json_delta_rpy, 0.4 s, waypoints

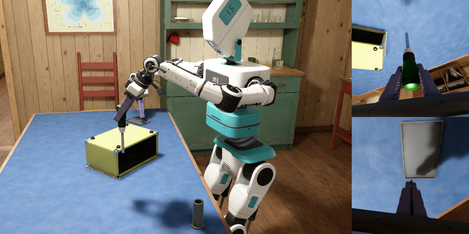R 269 -687 64, -6 25 -97, -97 -25 0, 2. L 660 112 366, 43 -34 -84, 63 78 0, 38. Base. Camera 1049 1417 829, -42 -85 -33, -90 44 1

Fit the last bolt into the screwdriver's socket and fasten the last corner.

{"right": {"position": {"x": -0.4, "y": 0.5, "z": 3.3}, "rotation": {"roll": 0.2, "pitch": 0.3, "yaw": 0.0}, "grip": 0.03}, "left": {"position": {"x": 0.0, "y": 0.2, "z": 1.1}, "grip": 0.00}}
